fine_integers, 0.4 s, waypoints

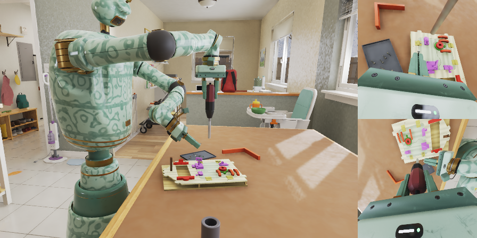R 519 -41 310, 1 -1 -100, -96 -27 -1, 34. L 469 -26 96, 78 3 -63, 7 -100 3, 2. Base. Camera 536 -992 410, -15 97 -20, 99 15 0
51910,-4132,31025,-24988,19033,-248,3417,46907,-2587,9555,-28286,-1110,-13514,176,0,0,0

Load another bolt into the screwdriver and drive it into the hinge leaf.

48263,-4820,30429,-25004,19052,-124,2438,44444,-3812,10638,-24881,1489,-20677,0,1,2,0
